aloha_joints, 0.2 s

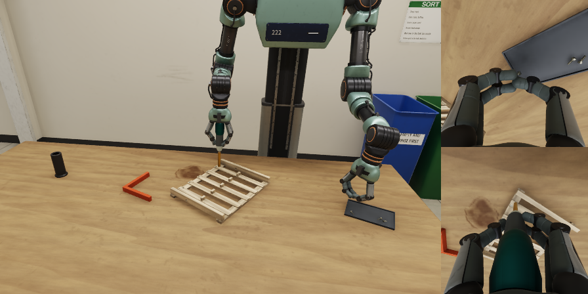R joints -29 11 125 9 -95 -86, 267 -274 131, 2 -2 -100, -4 100 -2, 21, tips 0 -19 145, 12 20 146, -12 17 146. L joints 9 2 73 12 -84 -144, 458 213 40, -1 -17 -98, 79 60 -12, 0, tips 0 5 128, 12 -5 130, -12 -4 130. Torso joints 864. Base. Camera 1306 -138 605, -90 -11 -43, -13 99 1
[0.164, 0.035, 1.276, 0.211, -1.458, -2.512, 0.00, 0.000, 0.005, 0.128, 0.012, -0.005, 0.130, -0.012, -0.004, 0.130, -0.499, 0.196, 2.179, 0.157, -1.653, -1.497, 0.17, 0.000, -0.019, 0.145, 0.012, 0.020, 0.146, -0.012, 0.017, 0.146, 0.864, 0.000, 0.000, 0.000]

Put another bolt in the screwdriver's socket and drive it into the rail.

[0.187, 0.030, 1.248, 0.268, -1.457, -2.190, 0.00, 0.000, 0.003, 0.127, 0.012, -0.003, 0.129, -0.012, -0.002, 0.129, -0.500, 0.195, 2.168, 0.159, -1.644, -1.498, 0.05, 0.000, 0.005, 0.135, 0.012, 0.001, 0.139, -0.012, 0.001, 0.139, 0.864, 0.000, 0.000, 0.000]
